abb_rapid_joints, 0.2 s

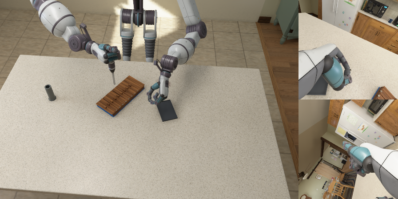R joints 108 42 -118 97 -116 -25 -60, 732 31 508, -21 98 3, 98 21 -4, 0, tips 85 117 98, 32 44 79, 7 42 72. L joints 20 27 -22 104 21 -53 79, 698 140 108, 29 -68 -68, -84 -51 15, 0, tips 24 -49 133, 28 -65 136, 9 -54 86. Torso joints 559. Base. Camera 1721 210 1376, -63 -4 -77, -8 100 1
T_ROB_R: MoveAbsJ [107.6,42.5,-117.8,97.2,-116.5,-25.4,-59.6], vmax, fine, tool0;
T_ROB_R: g_MoveTo 0.0;
T_ROB_R: Set_thumb [84.7,117.2,98.4];
T_ROB_R: Set_index [31.6,44.0,79.1];
T_ROB_R: Set_middle [6.5,42.4,71.9];
T_ROB_L: MoveAbsJ [20.0,27.3,-22.0,104.0,21.1,-52.8,79.3], vmax, fine, tool0;
T_ROB_L: g_MoveTo 0.0;
T_ROB_L: Set_thumb [24.4,-48.5,132.9];
T_ROB_L: Set_index [27.8,-64.5,135.5];
T_ROB_L: Set_middle [9.0,-54.0,86.2];
Set_torso [559.3];
Set_base [0.0,0.0,0.0];

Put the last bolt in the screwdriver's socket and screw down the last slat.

T_ROB_R: MoveAbsJ [107.9,42.5,-118.0,97.3,-116.6,-25.1,-59.6], vmax, fine, tool0;
T_ROB_R: Set_thumb [83.4,118.2,98.3];
T_ROB_R: Set_index [32.0,46.2,75.6];
T_ROB_R: Set_middle [6.9,46.5,68.9];
T_ROB_L: MoveAbsJ [19.7,26.9,-21.9,101.8,28.9,-43.2,77.1], vmax, fine, tool0;
T_ROB_L: Set_thumb [24.2,-49.5,131.8];
T_ROB_L: Set_index [27.9,-63.5,134.7];
T_ROB_L: Set_middle [8.9,-53.9,86.2];
Set_base [0.1,-0.1,0.0];
